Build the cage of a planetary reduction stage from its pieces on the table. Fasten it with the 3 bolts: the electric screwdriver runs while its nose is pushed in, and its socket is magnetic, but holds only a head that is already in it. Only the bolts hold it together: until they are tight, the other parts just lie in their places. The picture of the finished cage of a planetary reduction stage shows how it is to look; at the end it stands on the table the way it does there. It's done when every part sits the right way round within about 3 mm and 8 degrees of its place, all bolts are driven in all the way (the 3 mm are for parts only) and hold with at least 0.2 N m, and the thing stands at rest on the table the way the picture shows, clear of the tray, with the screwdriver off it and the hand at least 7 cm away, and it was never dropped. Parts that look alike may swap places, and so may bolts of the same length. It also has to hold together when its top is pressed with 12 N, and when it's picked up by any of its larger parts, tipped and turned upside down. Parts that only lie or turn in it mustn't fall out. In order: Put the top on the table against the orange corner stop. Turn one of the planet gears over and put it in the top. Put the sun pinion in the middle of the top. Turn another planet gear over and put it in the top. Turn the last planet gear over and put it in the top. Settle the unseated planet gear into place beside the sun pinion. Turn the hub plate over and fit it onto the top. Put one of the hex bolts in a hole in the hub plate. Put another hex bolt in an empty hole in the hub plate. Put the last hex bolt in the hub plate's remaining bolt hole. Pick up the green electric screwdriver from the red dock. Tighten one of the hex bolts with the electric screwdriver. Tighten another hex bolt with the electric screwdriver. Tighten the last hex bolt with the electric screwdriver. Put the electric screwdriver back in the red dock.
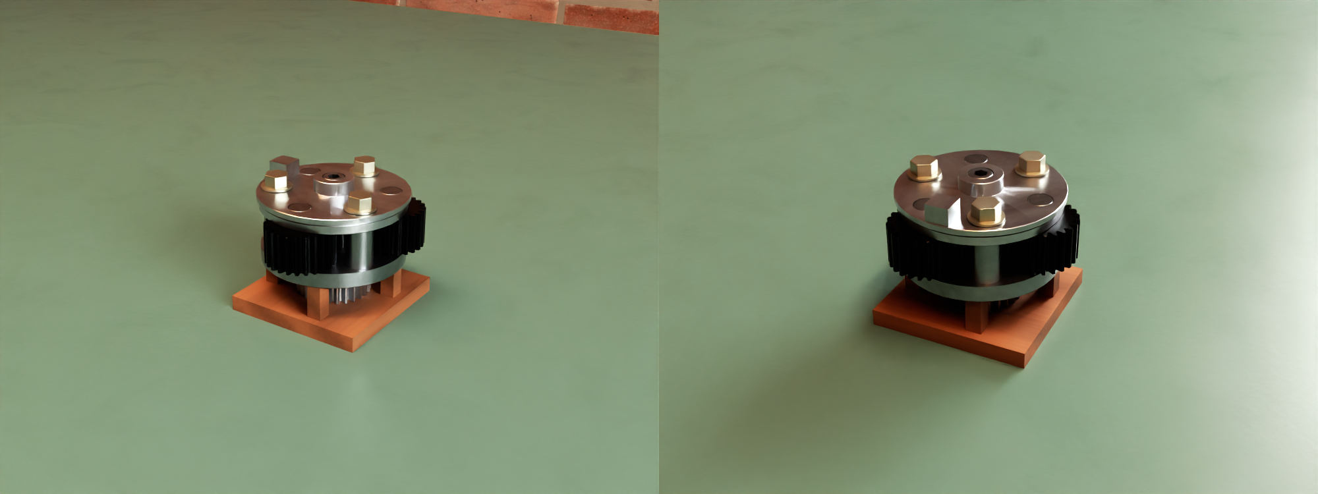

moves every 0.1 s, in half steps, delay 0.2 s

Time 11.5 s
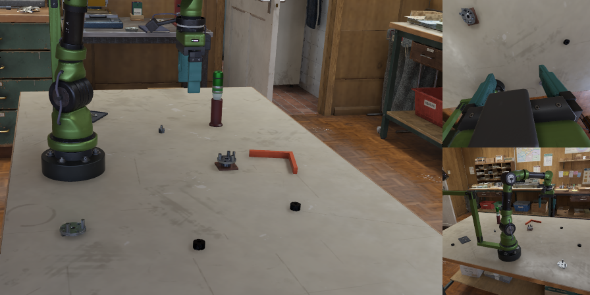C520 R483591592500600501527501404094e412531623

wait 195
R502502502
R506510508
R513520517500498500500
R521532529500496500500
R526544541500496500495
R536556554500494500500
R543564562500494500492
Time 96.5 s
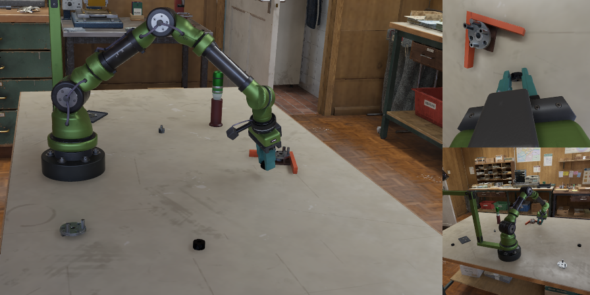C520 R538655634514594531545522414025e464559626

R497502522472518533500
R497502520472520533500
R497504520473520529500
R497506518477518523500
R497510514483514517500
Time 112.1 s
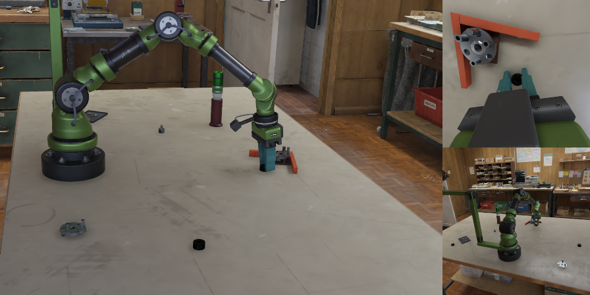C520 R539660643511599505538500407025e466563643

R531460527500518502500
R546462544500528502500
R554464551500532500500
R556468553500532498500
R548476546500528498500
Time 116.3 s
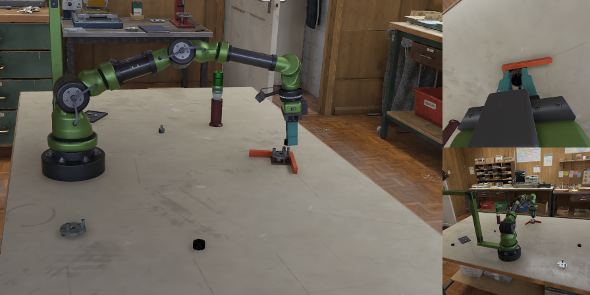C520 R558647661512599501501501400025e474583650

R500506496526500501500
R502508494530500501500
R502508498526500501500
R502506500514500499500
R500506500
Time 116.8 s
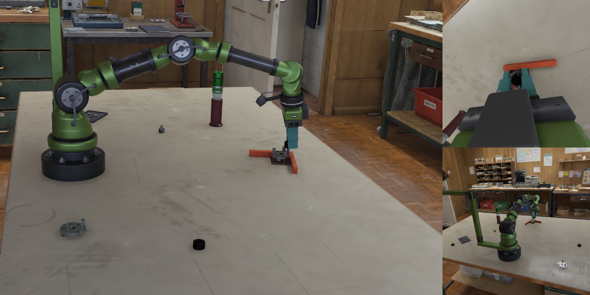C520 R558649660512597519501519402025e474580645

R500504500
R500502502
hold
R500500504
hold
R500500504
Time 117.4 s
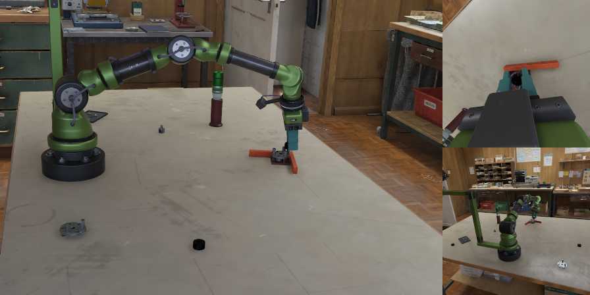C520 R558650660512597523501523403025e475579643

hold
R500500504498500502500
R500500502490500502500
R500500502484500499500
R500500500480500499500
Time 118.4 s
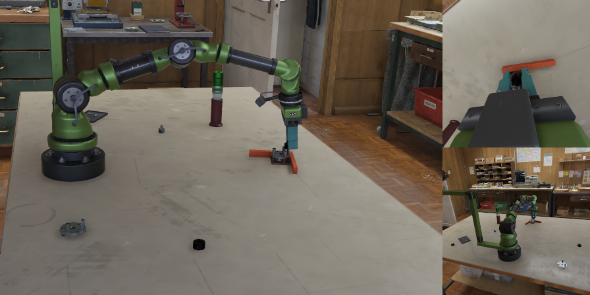C520 R558650661512599503501503400025e474582649

hold
hold
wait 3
R500502500
R498510500
R498518500
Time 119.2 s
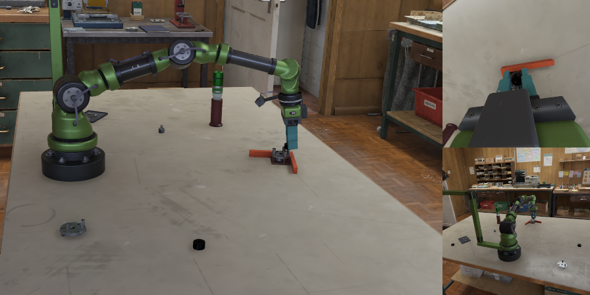C520 R558650661513599501501500400025e474583651

R500518502500500502500
R500516502
R500510500
R500506500
hold
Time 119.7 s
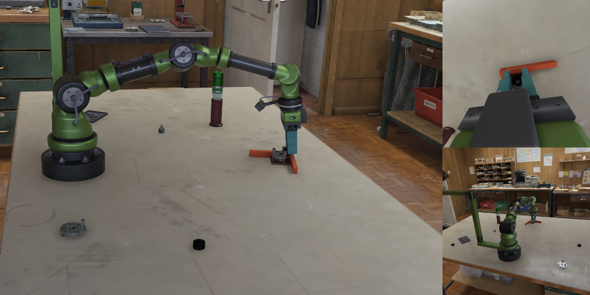C520 R558654661512599500501500400025e475585651

R498502500500500500515
R498500500500500500508
hold
R500500500
R500498500
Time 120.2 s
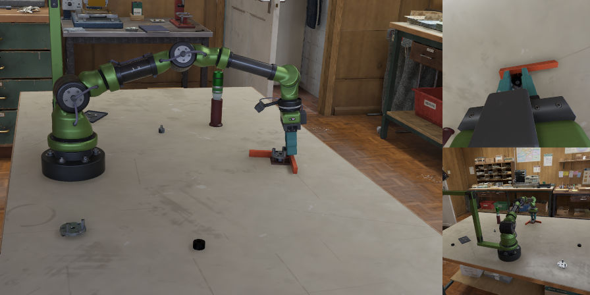C520 R558655661512599500501500400031e475585651

R500490498
R500482500
R500472498
R500470498
R502474498
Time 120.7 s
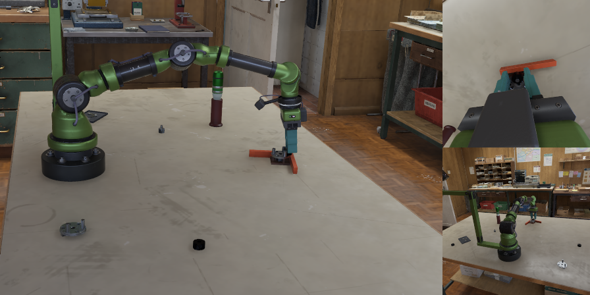C520 R557652661512599500501500400033e474584651

R500484500
R500492500
hold
hold
hold
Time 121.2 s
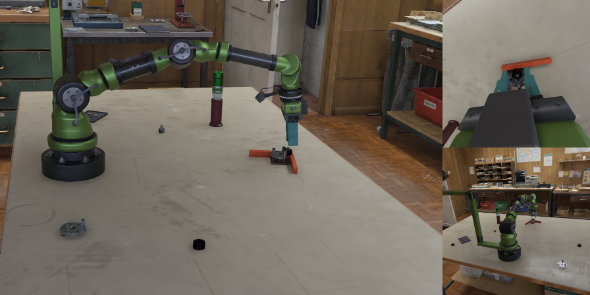C520 R558647661512599500501500400033e474583650

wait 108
R500492500
R498480502
R487474517500498500500
R472476537500496500503
R457480554500492502500e464460540
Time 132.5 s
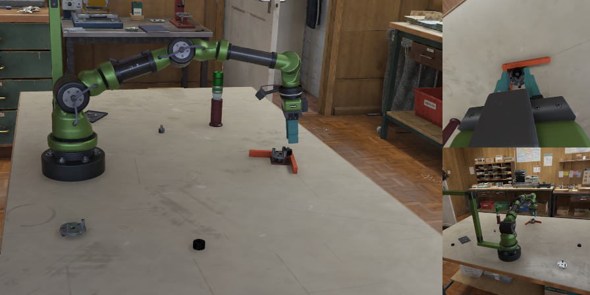C520 R557644661512599500501500400033e474582650

R447486566498490502500
R437492573498490502500
R431496573498488504494
R429498571498488504500
R425500569500488504500
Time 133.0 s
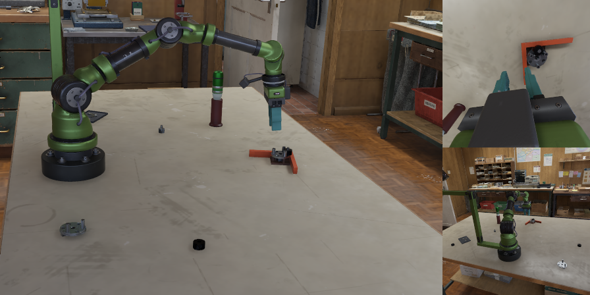C520 R544641678511599501509500400036e464571660

R419500566500488504500
R413498564498488504500
R411498560498488504500
R413498556500486504500
R412498552500486504500
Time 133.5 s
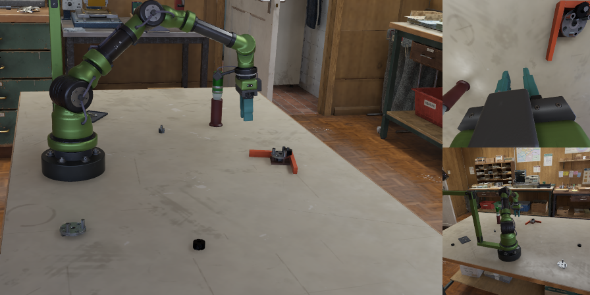C520 R522640696508600500521499402030e450561668

R408496550498488504497
R406498546498486504500
R404502544500486504500
R400502537500486504506
R401500529500486504500
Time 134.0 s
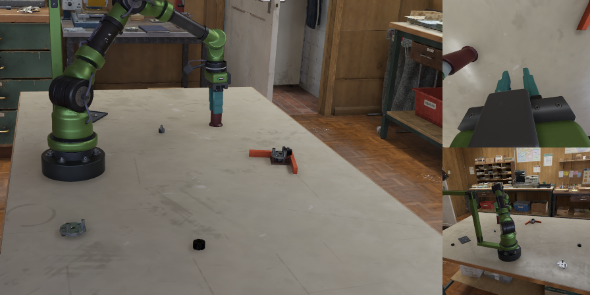C520 R498640709505600500533499406030e436552671

R401500521500486504500
R399502517500486504500
R401510513498486504500e471478479
R410518508498488504500
R430530503500490504503e495492488
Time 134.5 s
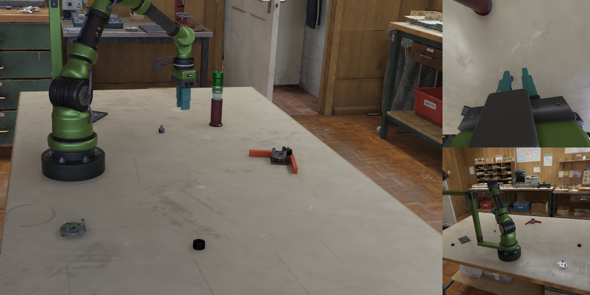C520 R471640716502600501545500411026e423545668

R452540502
R478538501500496502500e514506505
R492530502
R500518500500500500496
hold
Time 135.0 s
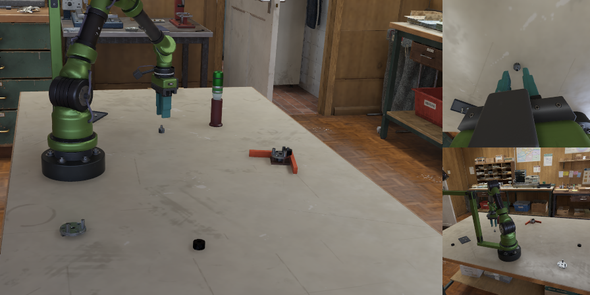C520 R457649717500600500551500414029e421543666

hold
R502500498500500500506
hold
R500500500
hold
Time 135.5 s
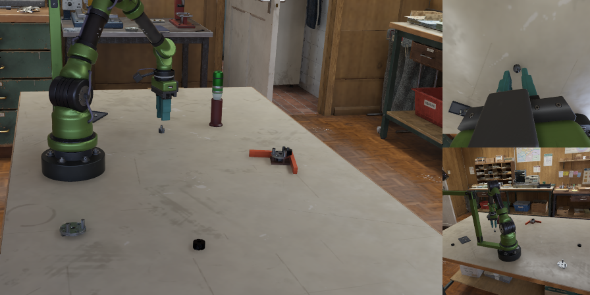C520 R457651716500600500551500414025e422544667

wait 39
R500504500
R500512498
R502522498
R502528500
R500526500
R498520500
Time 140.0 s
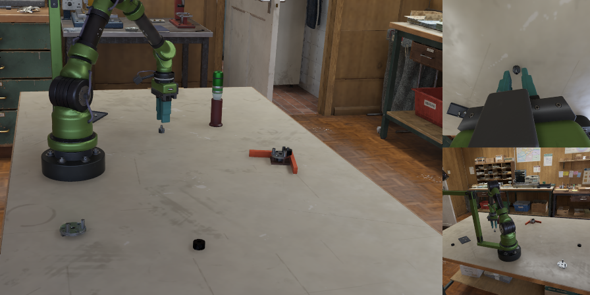C520 R457653716500600500551500414025e423545668

R498512500
hold
R500502500
R500502500500500500475
hold
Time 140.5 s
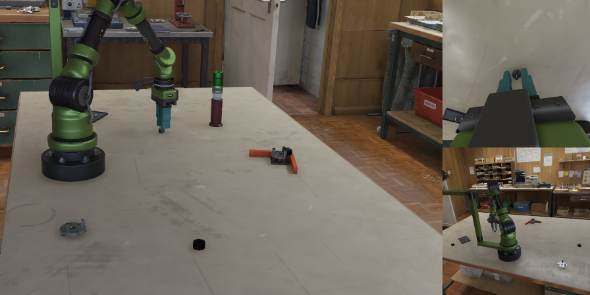C520 R457658716500600500551500414025e424547670

hold
hold
hold
hold
hold
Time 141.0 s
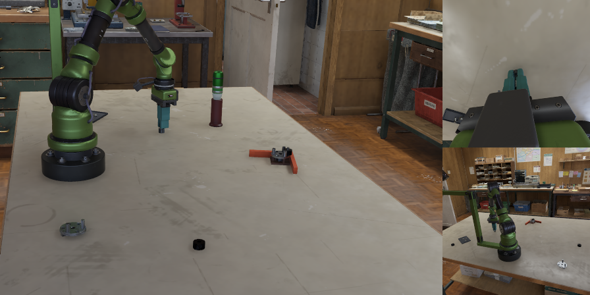C520 R457658716500600500551500414007e424547670

hold
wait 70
R502494500
R502484500
R508472500500496500500
R520460499500490500500
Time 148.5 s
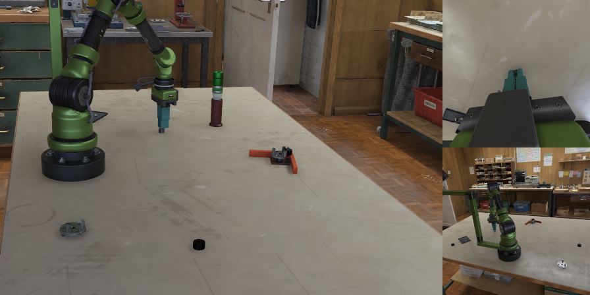C520 R457657716500600500551500414007e424547670

R540458494500480500500
R565464489500466500500
R585474486500454500500
R597484480500448500500
R601492477500446500500
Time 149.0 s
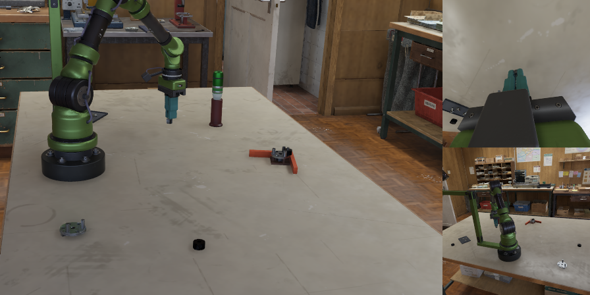C520 R466648715500600500563500423007e427545666

R601496473500446500500
R598496466500446500500
R596494460500448500500
R594496454500450498500
R592498450500450498500
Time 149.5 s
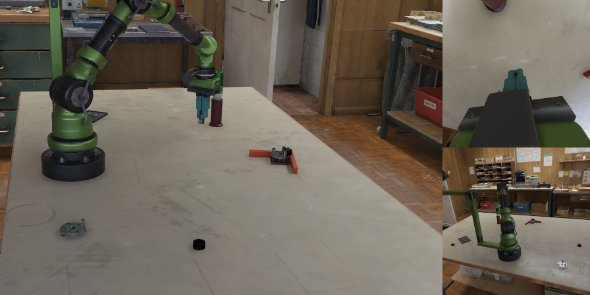C520 R492646708499600500592501462007e442550663

R591498446500450500500
R587498446500450500500
R583498442502450500500
R579498434500452498500
R577496427500454498500
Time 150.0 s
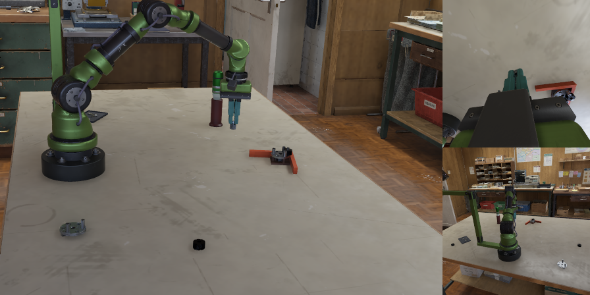C520 R517645695499600500600501507007e456558656

R573496425500454500500
R569496425500454500500
R563498427500456500500
R555502430500462500500
R543506442500470498500
